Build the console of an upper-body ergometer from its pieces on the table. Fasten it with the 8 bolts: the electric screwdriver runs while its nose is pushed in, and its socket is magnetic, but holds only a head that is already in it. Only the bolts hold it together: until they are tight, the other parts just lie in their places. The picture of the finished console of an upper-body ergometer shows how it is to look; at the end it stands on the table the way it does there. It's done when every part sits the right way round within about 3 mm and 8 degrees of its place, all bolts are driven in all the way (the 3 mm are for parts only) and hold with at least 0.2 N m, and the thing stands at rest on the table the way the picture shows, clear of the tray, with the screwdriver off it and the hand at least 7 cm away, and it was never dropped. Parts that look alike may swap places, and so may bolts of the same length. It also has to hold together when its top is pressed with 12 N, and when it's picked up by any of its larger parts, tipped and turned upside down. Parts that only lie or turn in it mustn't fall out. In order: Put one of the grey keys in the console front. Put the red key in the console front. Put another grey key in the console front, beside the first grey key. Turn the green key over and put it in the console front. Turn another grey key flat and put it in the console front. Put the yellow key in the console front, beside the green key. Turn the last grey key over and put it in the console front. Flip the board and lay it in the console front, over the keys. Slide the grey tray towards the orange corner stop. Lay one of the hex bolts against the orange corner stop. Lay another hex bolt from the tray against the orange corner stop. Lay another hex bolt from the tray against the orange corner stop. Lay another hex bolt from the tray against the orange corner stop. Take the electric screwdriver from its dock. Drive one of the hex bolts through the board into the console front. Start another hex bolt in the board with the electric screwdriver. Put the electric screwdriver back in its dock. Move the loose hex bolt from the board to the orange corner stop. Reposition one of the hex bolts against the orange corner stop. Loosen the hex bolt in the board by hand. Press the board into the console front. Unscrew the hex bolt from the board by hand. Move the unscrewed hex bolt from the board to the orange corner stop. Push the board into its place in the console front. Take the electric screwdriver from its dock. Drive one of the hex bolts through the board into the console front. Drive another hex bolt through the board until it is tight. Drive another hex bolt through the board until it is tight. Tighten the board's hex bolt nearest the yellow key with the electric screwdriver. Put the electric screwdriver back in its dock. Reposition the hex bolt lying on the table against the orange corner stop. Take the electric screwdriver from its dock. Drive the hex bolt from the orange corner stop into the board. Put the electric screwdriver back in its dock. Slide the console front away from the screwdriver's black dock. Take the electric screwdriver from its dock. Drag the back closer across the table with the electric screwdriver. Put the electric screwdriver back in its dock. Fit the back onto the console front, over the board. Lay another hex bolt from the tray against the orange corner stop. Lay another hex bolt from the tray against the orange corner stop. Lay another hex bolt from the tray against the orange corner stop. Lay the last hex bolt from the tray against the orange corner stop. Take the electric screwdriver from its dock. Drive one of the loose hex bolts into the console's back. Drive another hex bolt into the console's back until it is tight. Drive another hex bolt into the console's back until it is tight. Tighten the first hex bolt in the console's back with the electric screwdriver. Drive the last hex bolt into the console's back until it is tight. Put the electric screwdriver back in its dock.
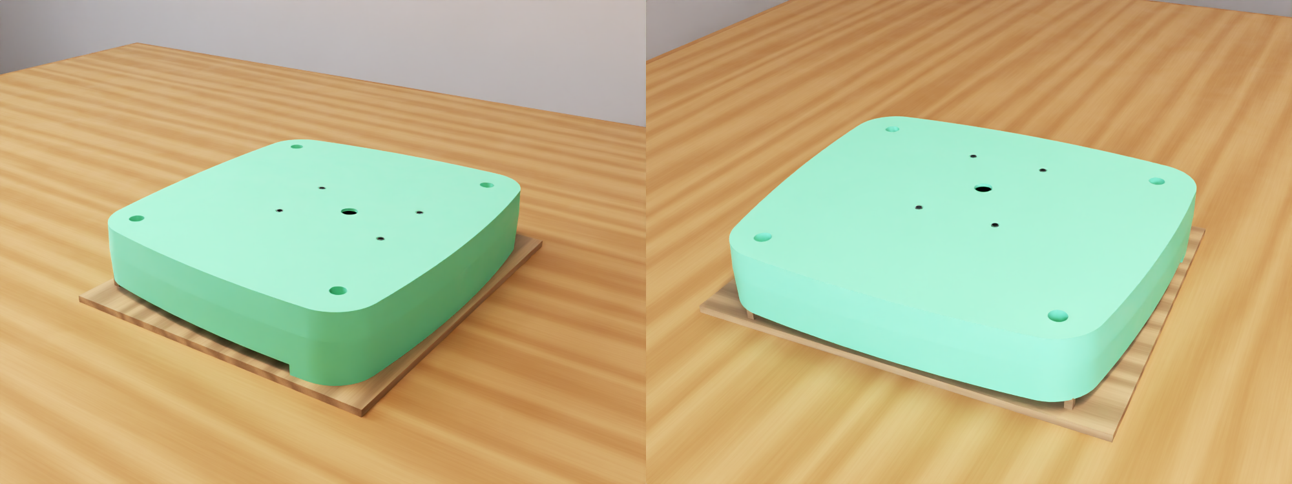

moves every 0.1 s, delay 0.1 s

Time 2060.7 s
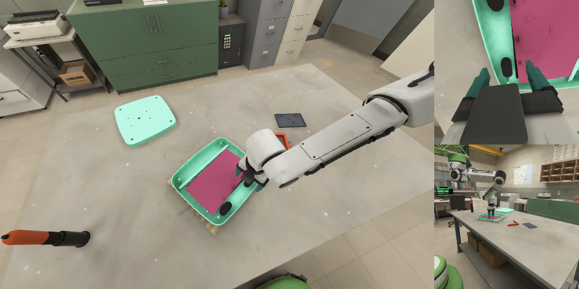C556 R528638302500600500425500567081e600533305 E480556

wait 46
R500500500500500500503
R500504500
R501510500
R501512500500499500495
R501511500e505516495
R500507500
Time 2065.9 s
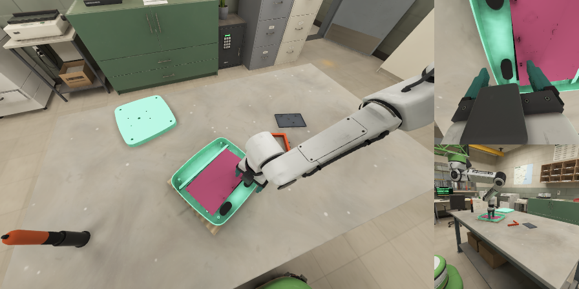C556 R528641302500600500425500566084e600537304 E480556

R500503500501501500505
hold
R500499499500500500500
R500499500
hold
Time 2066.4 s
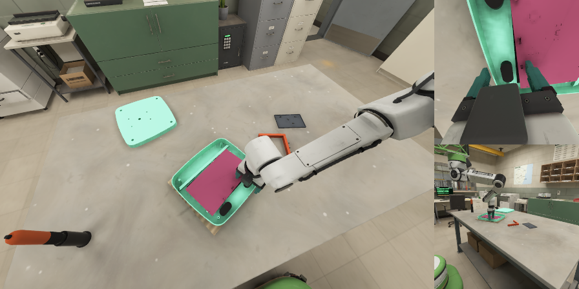C556 R529644300500600500425500566079e602540303 E480556

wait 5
R500501500
R500502500
R500504500
R500504500e505511495
R500504500
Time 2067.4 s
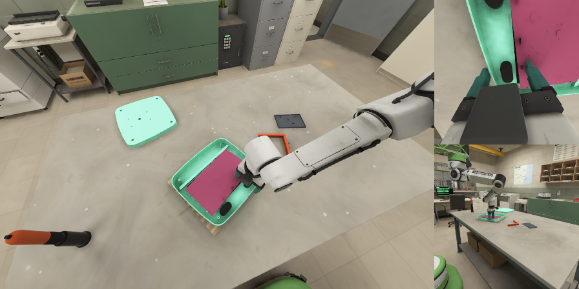C556 R529645300500600500425500566079e602542302 E480556

R500500500e499498501
hold
hold
hold
hold
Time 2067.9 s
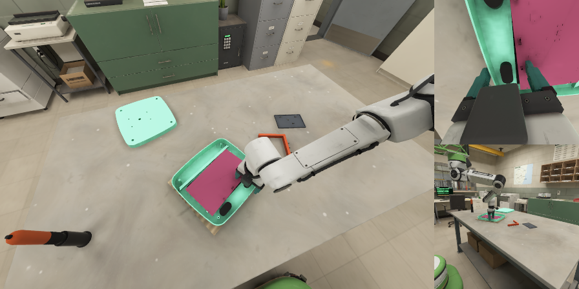C556 R529645300500600500425500566079e602542302 E480556

hold
hold
R501499500
hold
R500498500
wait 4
R500500500500500500488
hold
hold
hold
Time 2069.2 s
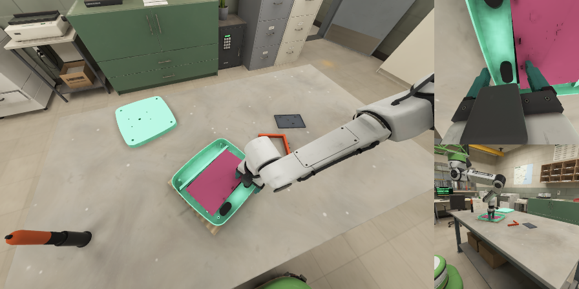C556 R529645300500600500425500566079e602542302 E480556

hold
hold
hold
hold
hold
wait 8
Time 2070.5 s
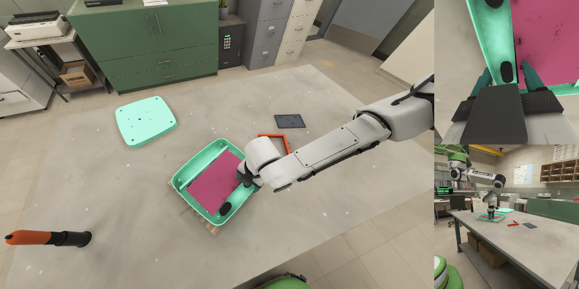C556 R529645300500600500425500566067e602542302 E480556

hold
hold
hold
hold
hold
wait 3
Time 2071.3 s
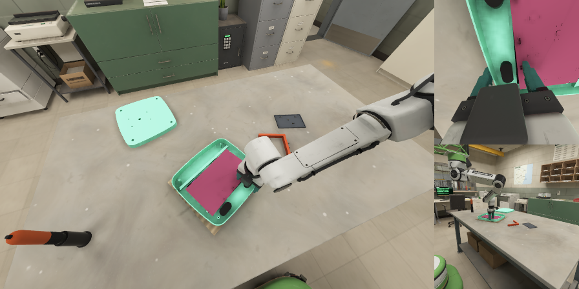C556 R529645300500600500425500566067e602541302 E480556

R500499500500500501497
R500499500500500501507
R500500500500500500500
hold
hold
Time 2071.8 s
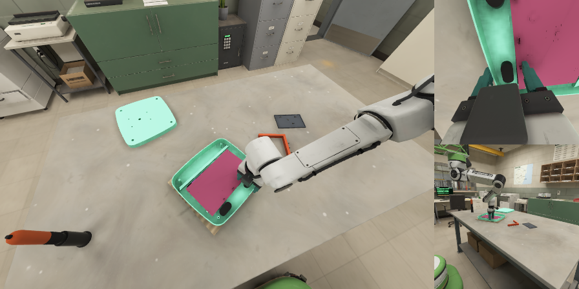C556 R529645300500600500424500565065e602541302 E480556

hold
hold
hold
hold
hold
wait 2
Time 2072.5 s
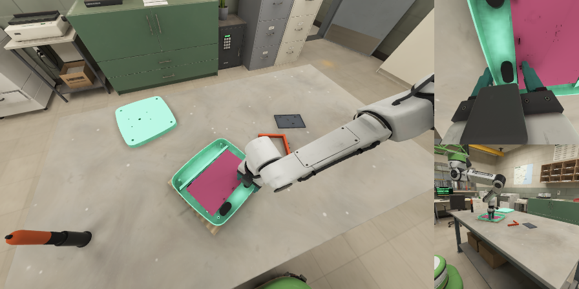C556 R529645300500600500424500565065e602541302 E480556

hold
hold
hold
hold
hold
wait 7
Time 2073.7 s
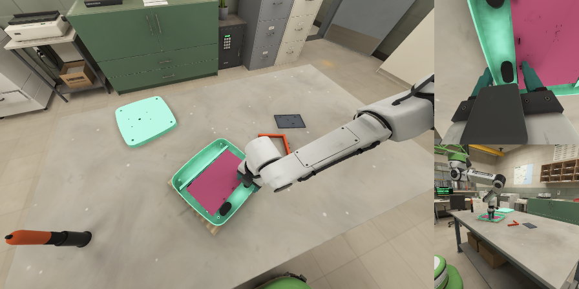C556 R529645300500600500424500565065e602541302 E480556

hold
hold
hold
hold
hold
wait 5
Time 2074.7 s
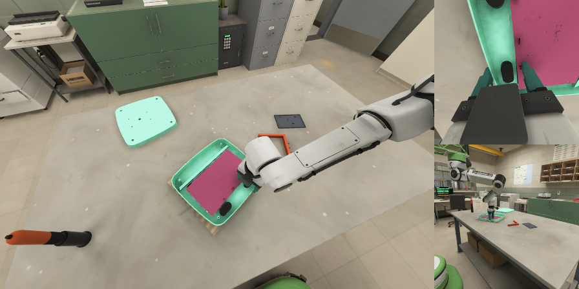C556 R529645300500600500424500565065e602541302 E480556

hold
hold
hold
hold
hold
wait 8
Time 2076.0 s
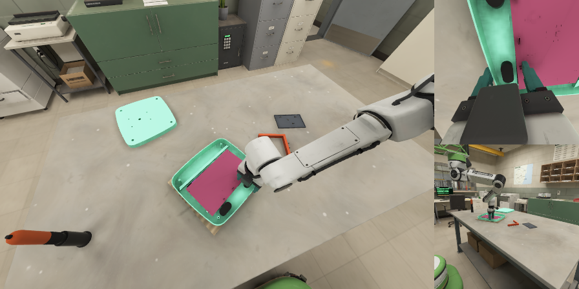C556 R529645300500600500424500565065e602541302 E480556

hold
hold
hold
hold
hold
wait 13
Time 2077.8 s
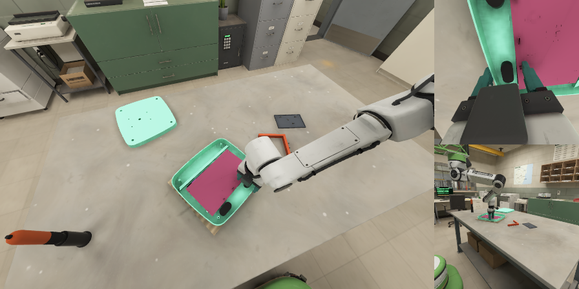C556 R529645300500600500424500565065e602541302 E480556

hold
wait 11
R499500501500500500514
R499500501500500500511
hold
hold
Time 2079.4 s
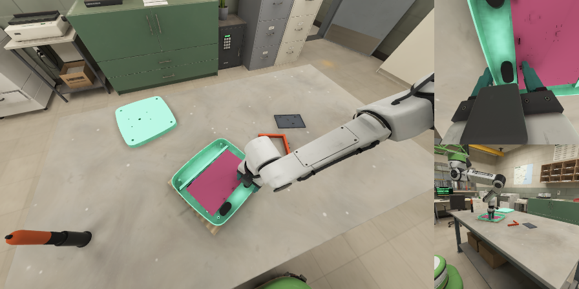C556 R529645300500600500424500565067e602541302 E480556

hold
hold
hold
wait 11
R500499499
R500492499
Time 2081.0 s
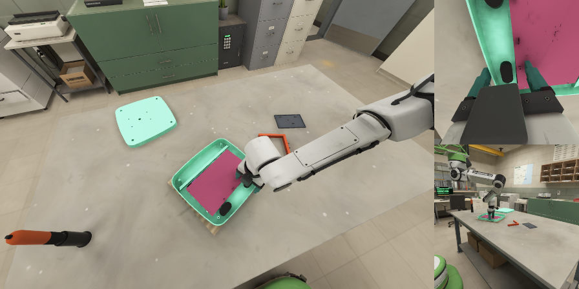C556 R529645300500600500424500565076e602541302 E480556

R500482500500501500460
R497480499500510500460
R493486498500522500460
R489494496500530500500
R488498497501533500460
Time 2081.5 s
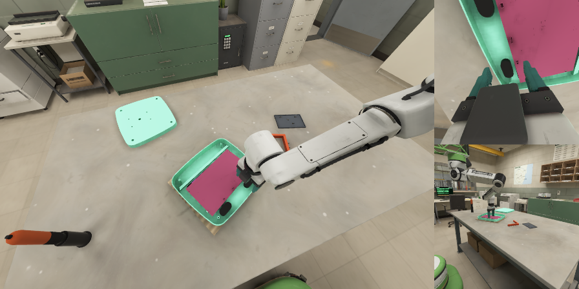C556 R526638300500600500444500583062e603542301 E480556

R489499497501534500460
R489499497500535500500e499523496
R489500496500535500500
R489501496500534500500
R489500496500534500500
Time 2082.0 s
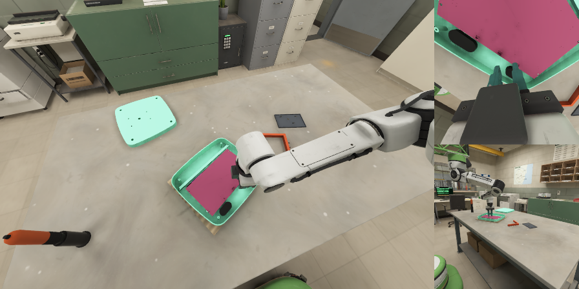C556 R520637300500600500498500600022e602551300 E480556

R489500496500534500500
R489500496500533500500
R489500496500532500500
R491500497500528500500e494518494
R494500498500521500500
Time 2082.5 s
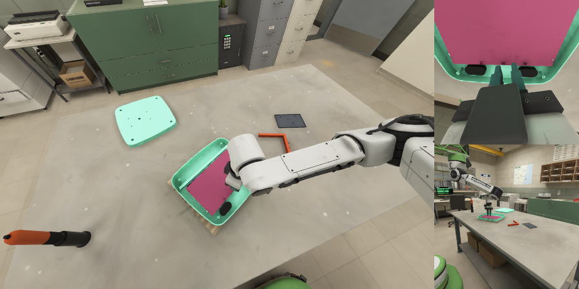C556 R514638298500600500558500581022e599567296 E480556

R496500499501512500500
hold
hold
hold
hold
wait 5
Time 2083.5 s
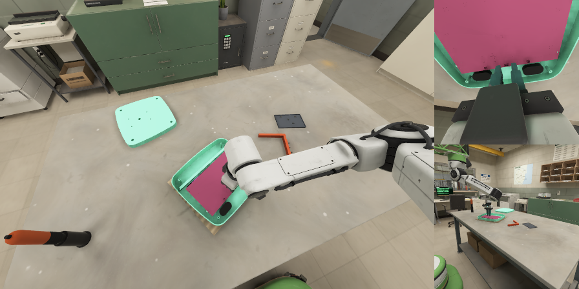C556 R514638296500600501566499575022e599569294 E480556

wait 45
R500503500499500500503
R500509499499501500500
R500513499
R501513500500501500495
R501509501
R500505500
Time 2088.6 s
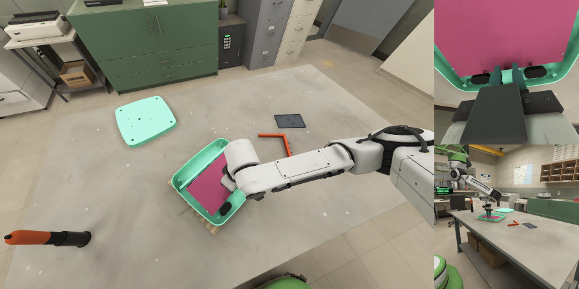C556 R514643296500600500567500574025e599571293 E480556

R500501500500500500505
hold
hold
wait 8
R500501499
R500503499
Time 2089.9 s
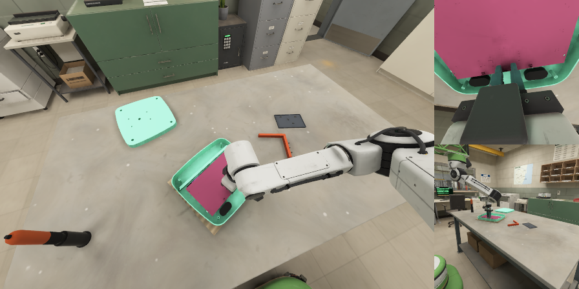C556 R514644296500600500567500574020e599571293 E480556

R500504499
R499504500
R499503500
R500504500
R500500500
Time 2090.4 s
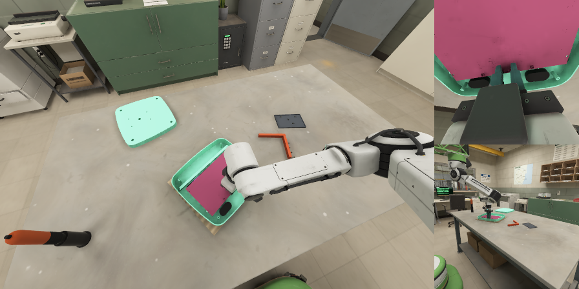C556 R514645296500600500567500574020e598572292 E480556

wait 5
R500500500500500500480
hold
hold
hold
hold
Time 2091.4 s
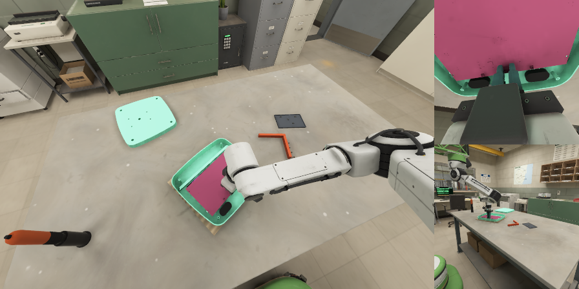C556 R514645295500600499567500575011e598572292 E480556

hold
R500500500
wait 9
R499499500500501500500
R498499500500502500500
hold
R498500500500502501500
R498500500
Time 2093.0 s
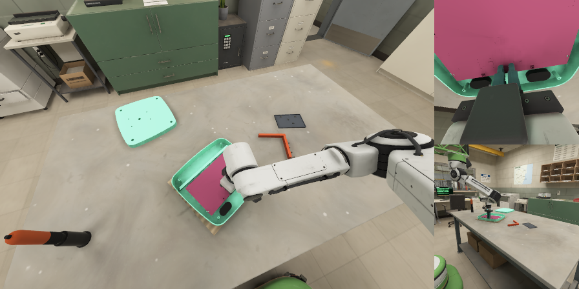C556 R513645296500600500568500573011e598573292 E480556

hold
hold
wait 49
R499500499
hold
hold
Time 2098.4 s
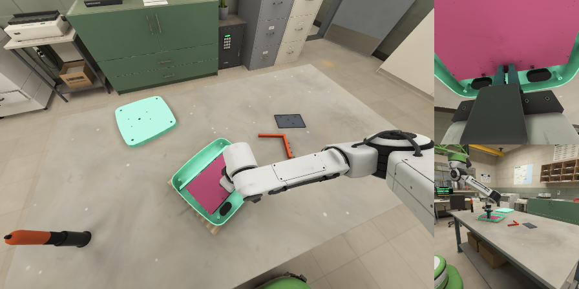C556 R513645295500600500569500572011e598573292 E480556

hold
hold
hold
hold
hold
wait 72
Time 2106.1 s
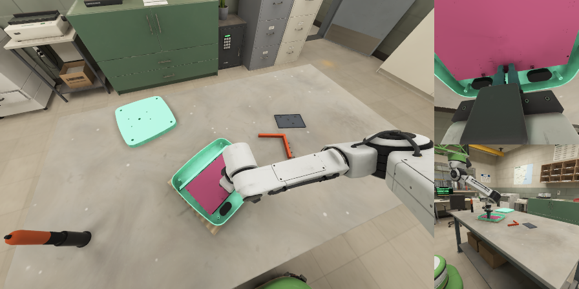C556 R513645295500600500569501572011e598573292 E480556

hold
hold
hold
hold
hold
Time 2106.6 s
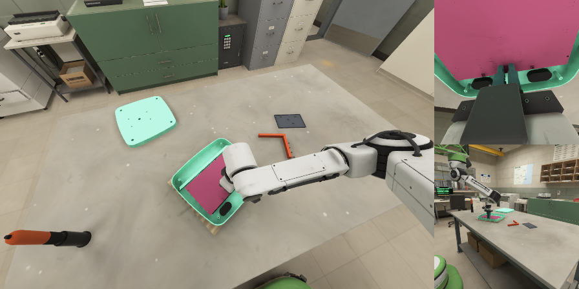C556 R513645295500600500569501572011e598573292 E480556

hold
hold
hold
hold
hold
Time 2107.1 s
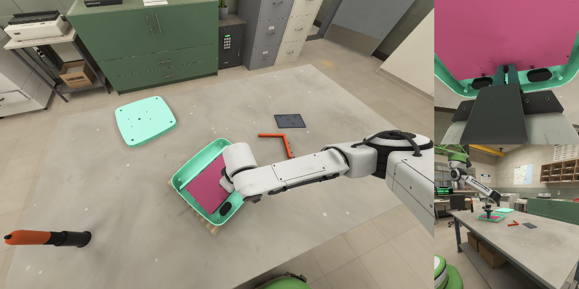C556 R513645295500600500569501572011e598573292 E480556

hold
hold
hold
hold
hold
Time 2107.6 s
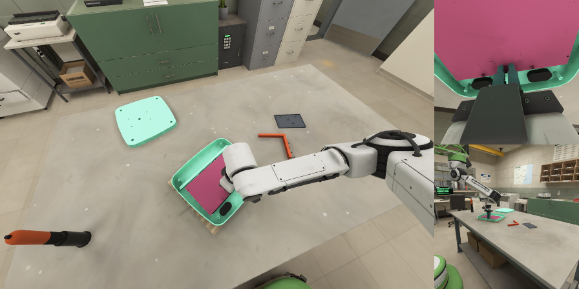C556 R513645295500600500569501572011e598573292 E480556

hold
hold
hold
hold
hold
